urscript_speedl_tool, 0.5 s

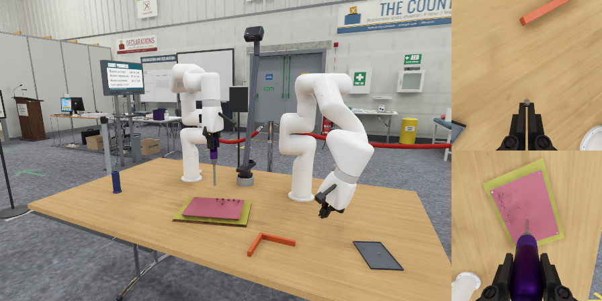R -55 226 1116, 2 100 0, -51 1 -86, 31. L 351 439 894, -29 93 22, -55 -35 76, 2. Camera 547, 0 23 97, 100 1 0

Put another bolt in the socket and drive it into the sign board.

speedl(in_tool([-0.001, 0.003, 0.002, 0.00, 0.00, 0.00]), a=5) # right
rq_move(255) # right
speedl(in_tool([0.090, 0.186, 0.084, -0.35, 0.30, 0.65]), a=5) # left
rq_move(255) # left
